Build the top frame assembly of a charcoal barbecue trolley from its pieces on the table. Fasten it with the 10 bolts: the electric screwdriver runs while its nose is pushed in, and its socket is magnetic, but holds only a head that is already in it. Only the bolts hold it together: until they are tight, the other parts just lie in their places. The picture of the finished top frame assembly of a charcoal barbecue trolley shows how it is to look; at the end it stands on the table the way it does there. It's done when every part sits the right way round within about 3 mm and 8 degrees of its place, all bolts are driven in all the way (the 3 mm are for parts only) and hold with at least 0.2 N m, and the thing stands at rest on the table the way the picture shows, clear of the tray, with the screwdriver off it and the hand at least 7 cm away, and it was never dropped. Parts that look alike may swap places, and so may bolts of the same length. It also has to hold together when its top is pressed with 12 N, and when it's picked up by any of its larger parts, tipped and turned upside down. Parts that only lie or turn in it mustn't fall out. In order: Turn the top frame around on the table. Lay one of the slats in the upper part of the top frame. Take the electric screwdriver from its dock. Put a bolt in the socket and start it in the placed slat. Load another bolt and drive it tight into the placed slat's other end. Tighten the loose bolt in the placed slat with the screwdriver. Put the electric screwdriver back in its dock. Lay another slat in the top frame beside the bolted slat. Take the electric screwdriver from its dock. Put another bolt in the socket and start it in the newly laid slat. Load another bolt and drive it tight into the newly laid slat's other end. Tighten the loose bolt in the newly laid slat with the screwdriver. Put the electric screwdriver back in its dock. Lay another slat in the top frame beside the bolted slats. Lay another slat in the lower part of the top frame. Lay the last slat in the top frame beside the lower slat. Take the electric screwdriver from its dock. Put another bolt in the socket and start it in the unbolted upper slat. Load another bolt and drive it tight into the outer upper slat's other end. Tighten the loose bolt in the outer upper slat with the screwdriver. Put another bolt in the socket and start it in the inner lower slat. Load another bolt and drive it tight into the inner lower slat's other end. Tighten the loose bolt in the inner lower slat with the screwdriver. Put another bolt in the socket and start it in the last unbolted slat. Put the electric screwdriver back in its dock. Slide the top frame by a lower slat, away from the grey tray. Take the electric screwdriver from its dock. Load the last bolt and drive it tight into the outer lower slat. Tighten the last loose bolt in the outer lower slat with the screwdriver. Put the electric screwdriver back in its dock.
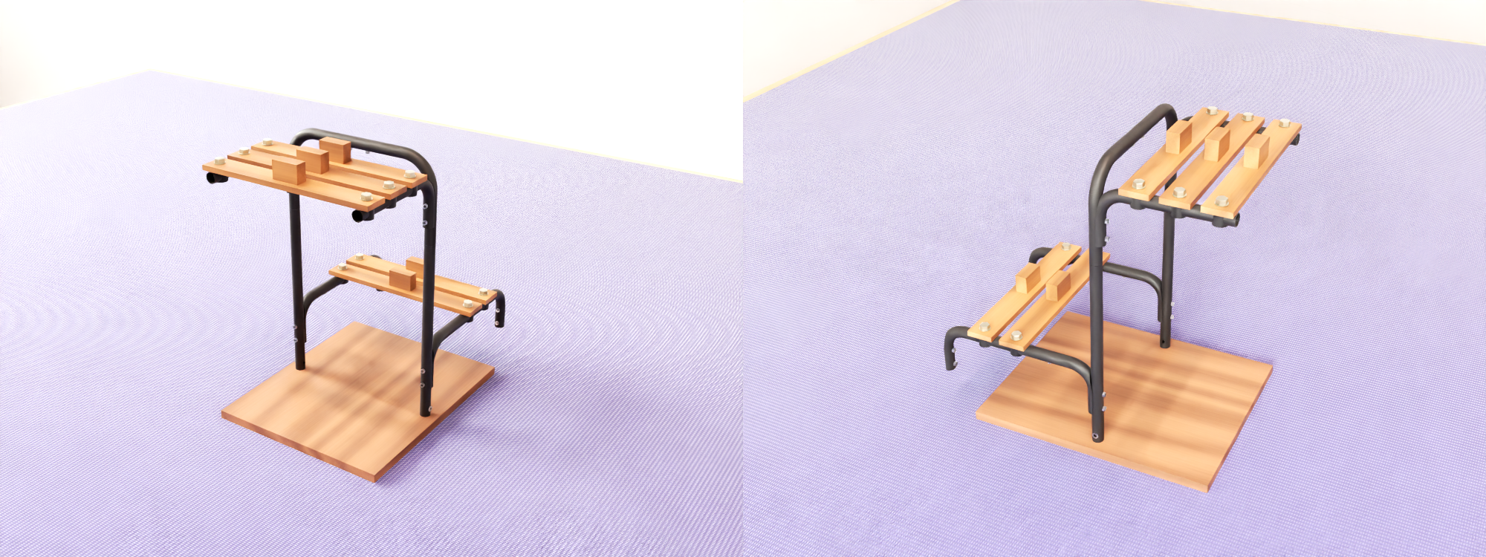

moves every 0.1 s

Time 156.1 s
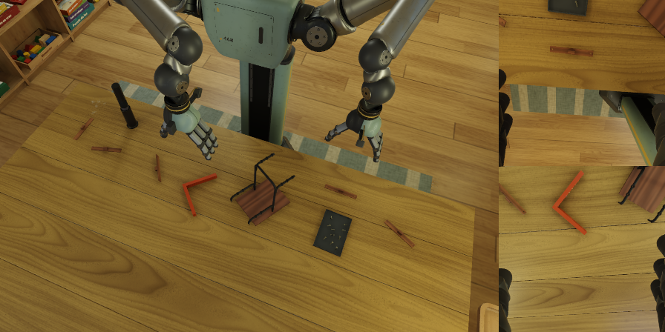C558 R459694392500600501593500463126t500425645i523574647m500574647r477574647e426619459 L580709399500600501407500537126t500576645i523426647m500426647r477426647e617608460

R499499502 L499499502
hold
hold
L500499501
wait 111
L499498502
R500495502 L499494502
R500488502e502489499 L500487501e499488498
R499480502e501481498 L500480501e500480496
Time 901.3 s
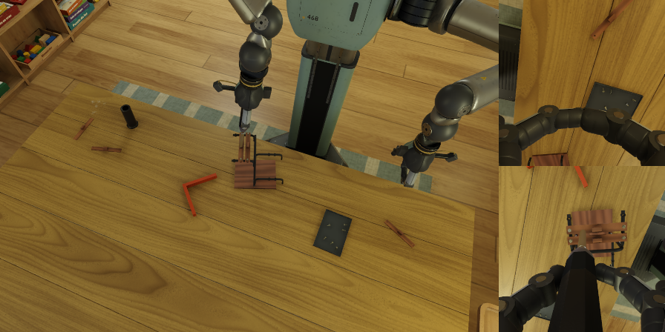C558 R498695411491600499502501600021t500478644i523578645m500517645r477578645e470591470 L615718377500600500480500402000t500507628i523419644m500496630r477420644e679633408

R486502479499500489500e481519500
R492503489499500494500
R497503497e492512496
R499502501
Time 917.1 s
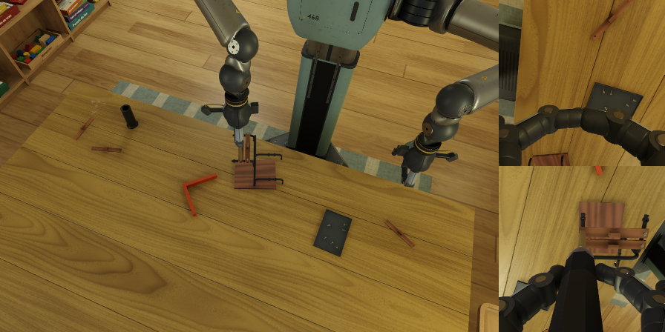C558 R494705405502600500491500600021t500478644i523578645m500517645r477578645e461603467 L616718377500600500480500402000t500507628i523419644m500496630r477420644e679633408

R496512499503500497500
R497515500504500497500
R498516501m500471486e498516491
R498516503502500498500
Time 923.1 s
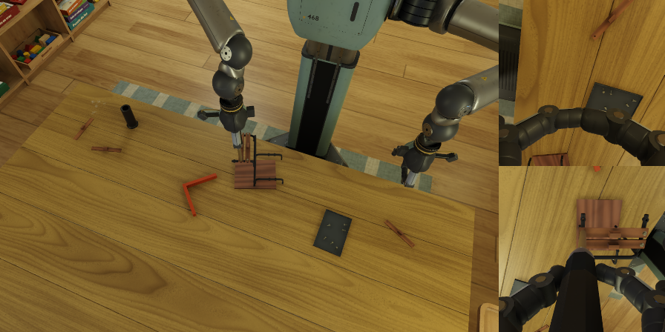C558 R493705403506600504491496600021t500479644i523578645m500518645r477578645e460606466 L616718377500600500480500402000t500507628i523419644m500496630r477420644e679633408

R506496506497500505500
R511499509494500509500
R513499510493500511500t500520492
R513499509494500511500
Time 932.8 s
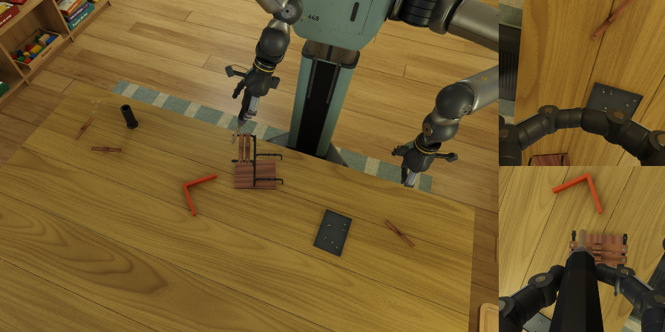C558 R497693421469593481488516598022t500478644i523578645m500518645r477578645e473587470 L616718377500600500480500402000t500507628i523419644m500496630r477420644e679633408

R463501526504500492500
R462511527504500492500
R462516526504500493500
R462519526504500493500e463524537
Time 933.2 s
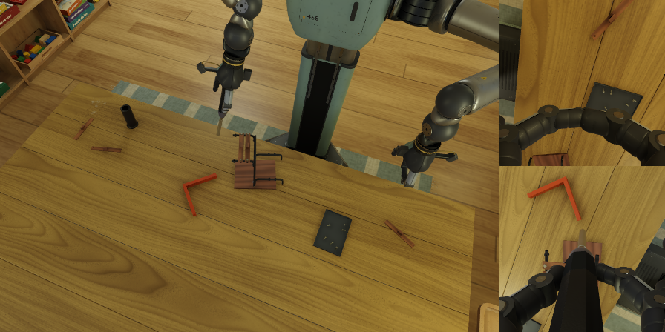C558 R481699431480597486490512599022t500478644i523578645m500518645r477578645e453594487 L616718377500600500480500402000t500507628i523419644m500496630r477420644e679633408

R463519527504500492500e463532539
R462519528504500492500
R461520528505500493500
R462520526504500493500
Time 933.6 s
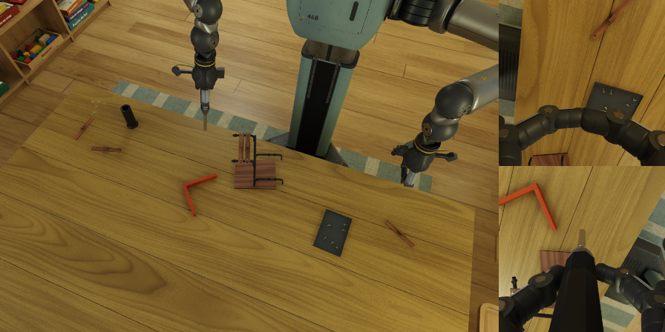C558 R465708443491599493490506599022t500478644i523578645m500517645r477578645e438608505 L615718377500600500480500402000t500507628i523419644m500496630r477420644e679632408

R467517522504500493500e483533533
R473514519503500495500e487532527
R482508514502500497500
R490504509501500498500
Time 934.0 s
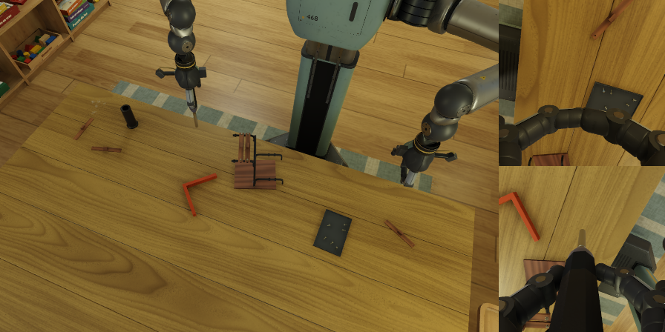C558 R454714450499600497491503600022t500478644i523578645m500517645r477578645e433621518 L615718377500600500480500402000t500507628i523419644m500496630r477420644e679633408

R496500504
hold
hold
hold
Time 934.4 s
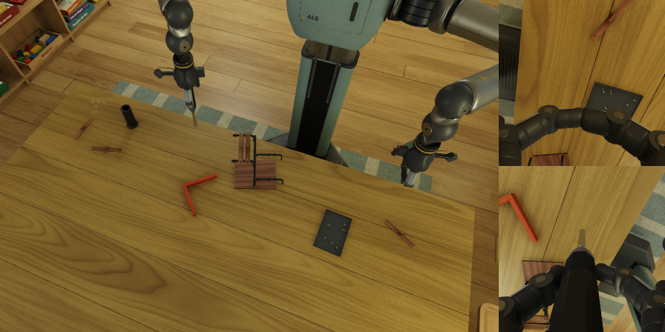C558 R454714450499600497491503600022t500478644i523578645m500517645r477578645e432622519 L615718377500600500480500402000t500507628i523419644m500496630r477420644e679633408

hold
hold
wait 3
B500496500
B500487500
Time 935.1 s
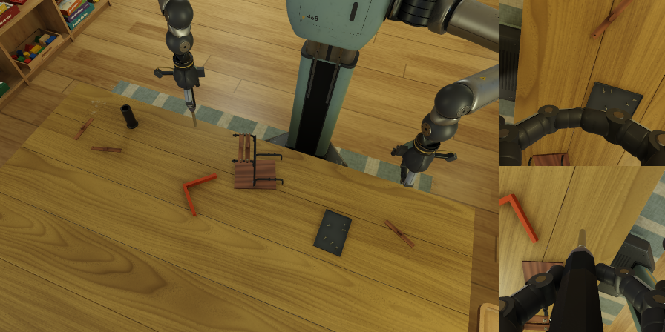C558 R453714450499600497491503600022t500478644i523578645m500517645r477578645e432622519 L615718377500600500479500402000t500507628i523419644m500496630r477420644e678633408

R499499502 B500475500
B500464500
B500454500
B500447500
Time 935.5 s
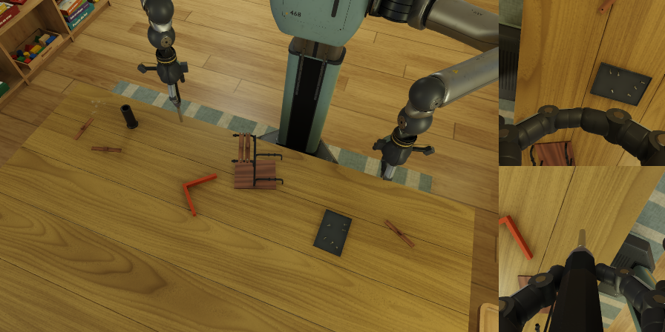C558 R437714457499600497491503600022t500478644i523578645m500517645r477578645e418622525 L599718383500600500480500402000t500507628i523419644m500496630r477420644e665633413

B500441500
B500436500
B501435500
B501435500
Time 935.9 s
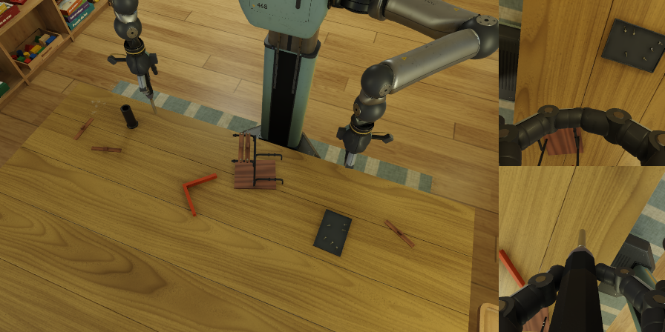C558 R412714467499600497491503600022t500478644i523578645m500517645r477578645e394622535 L573718394500600500479500402000t500507628i523419644m500496630r477420644e640633423

B500435500
B500439500
B500445500
B500451500
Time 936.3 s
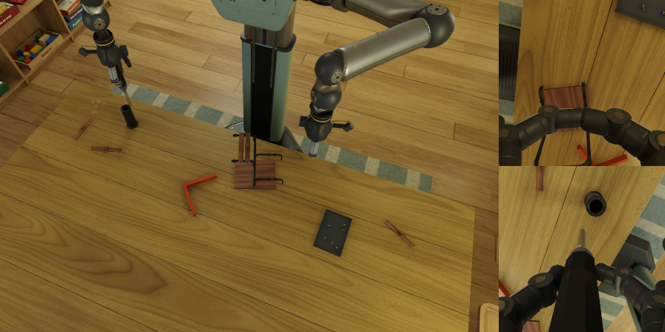C558 R387715477500600497491503600022t500478644i523578645m500517645r477578645e369622545 L549718403501600500480500402000t500507628i523419644m500496630r477420644e615633433

B500461500
B500470500
B500482500
hold
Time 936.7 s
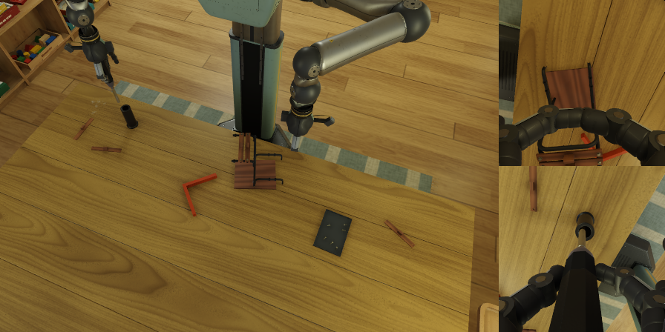C558 R377714481500600497491503600022t500478644i523578645m500517645r477578645e356622549 L538718408501600500480500402000t500507628i523419644m500496630r477420644e603633438

hold
hold
hold
hold
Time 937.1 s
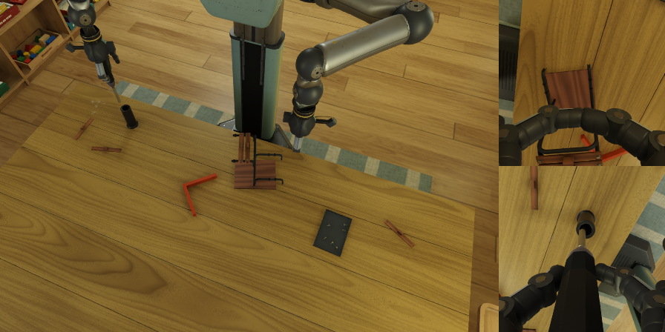C558 R378714480499600497491503600022t500478644i523578645m500517645r477578645e356622550 L540718407500600500480500402000t500507628i523419644m500496630r477420644e603633438

hold
hold
hold
hold
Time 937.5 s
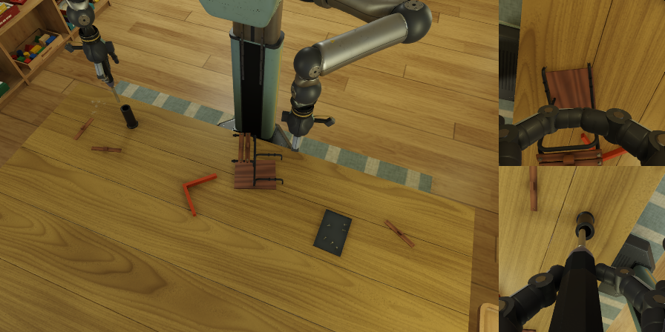C558 R377714481499600497491503600022t500478644i523578645m500517645r477578645e356622550 L539718407500600500480500402000t500507628i523419644m500496630r477420644e603633438

hold
hold
hold
hold
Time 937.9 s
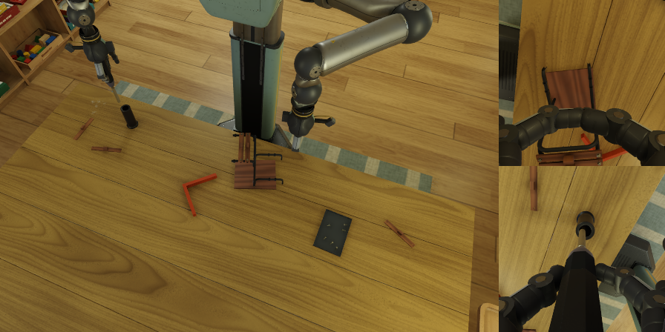C558 R377714481499600497491503600022t500478644i523578645m500517645r477578645e356622550 L539718407500600500480500402000t500507628i523419644m500496630r477420644e603633438

hold
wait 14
R501499501
R501501501
R502505502
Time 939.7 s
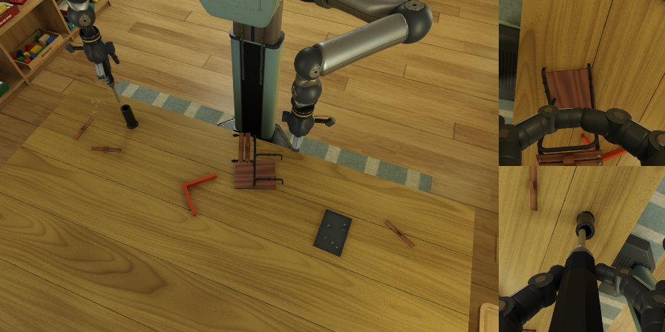C558 R378715481499600497491503600022t500478644i523578645m500517645r477578645e356622549 L539718407500600500480500402000t500507628i523419644m500496630r477420644e603633438

R503509502
R504513502501500499500
R505516502e498509492
R504519502
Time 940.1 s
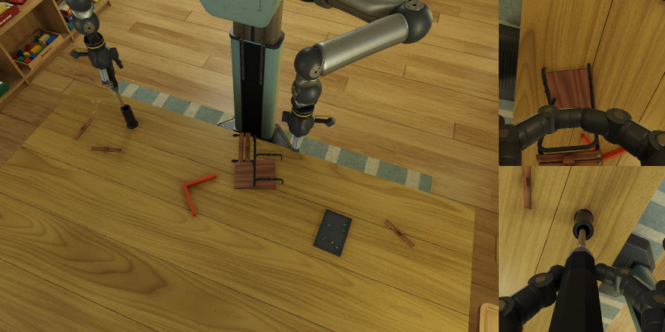C558 R379722481500600498491502600021t500478644i523578645m500517645r477578645e356625547 L539718407500600500480500402000t500507628i523419644m500496630r477420644e603633438

R502523502e498514492
R501527502500500500500e497518492
R501530502e497522493
R501530502e498523494
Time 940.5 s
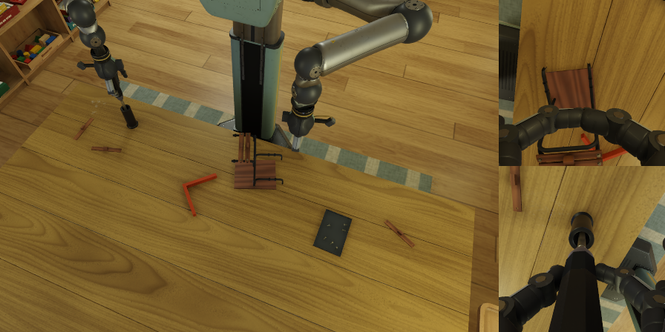C558 R380735481501600499491501600021t500478644i523578645m500517645r477578645e354632545 L539718407500600500480500402000t500507628i523419644m500496630r477420644e603632438

R501526501
R501520502e499515495
R501514501 Le498498498
R501508501
